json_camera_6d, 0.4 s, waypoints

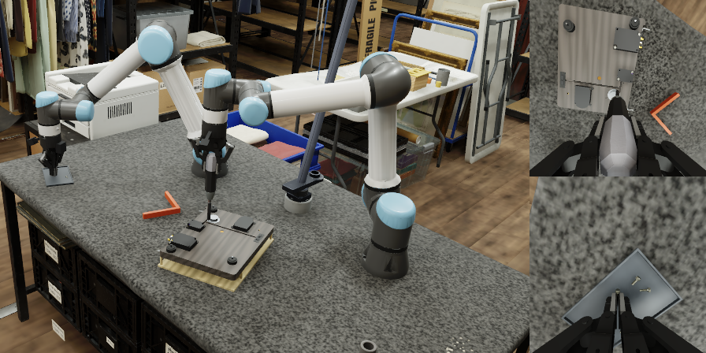R -793 -26 2153, -8 90 44, 32 -39 86, 2. L -164 -35 1778, -10 90 43, -97 -19 17, 32. Camera 1032, 9 -89 -44
{"right": {"position": [-0.793, -0.026, 2.153], "rotation": [-0.944, -0.209, 0.255, 0.320, -0.393, 0.862], "gripper": 0.002}, "left": {"position": [-0.164, -0.035, 1.778], "rotation": [-0.235, 0.398, -0.886, -0.967, -0.188, 0.172], "gripper": 0.032}}

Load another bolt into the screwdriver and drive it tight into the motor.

{"right": {"position": [-0.793, -0.024, 2.154], "rotation": [-0.944, -0.206, 0.256, 0.320, -0.393, 0.862], "gripper": 0.000}, "left": {"position": [-0.165, -0.035, 1.777], "rotation": [-0.236, 0.398, -0.887, -0.967, -0.189, 0.172], "gripper": 0.022}}
